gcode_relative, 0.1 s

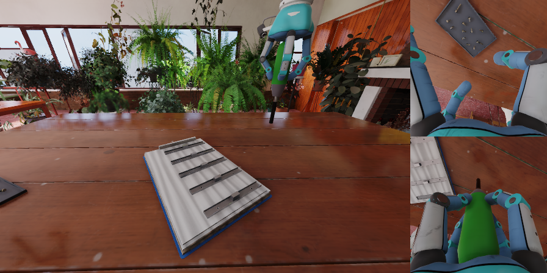R 426 -358 245, 0 0 -100, -70 -71 0, 27, tips 0 -21 122, 20 0 122, 0 20 123, -21 0 122. L 540 300 176, 0 0 -100, 77 -64 0, 45, tips 0 34 116, 96 0 109, 0 -24 111, -96 0 109. Base. Head -24 25. Camera 162 -37 250, 83 -36 -42, -40 -92 0

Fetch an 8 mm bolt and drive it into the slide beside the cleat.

T1 G91 G1 X0.0 Y0.0 Z0.0 A0.0 B0.0 C0.0 S12.8
T2 G91 G1 X3.3 Y5.3 Z-5.5 A-0.5 B-0.1 C-10.1 S25.1
T2 M100 (thumb) 0.0 -1.3 -0.2
T2 M100 (middle) 0.0 2.1 -0.3
